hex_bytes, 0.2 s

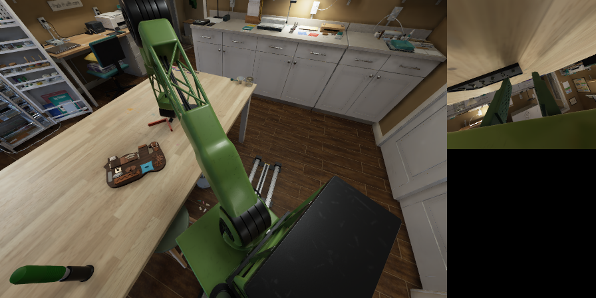R -335 680 938, -5 55 84, -99 -11 1, 40. Base. Camera 710, 0 78 63, 100 0 0

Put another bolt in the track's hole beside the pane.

7A079D8A77A177C79F9D8800800800
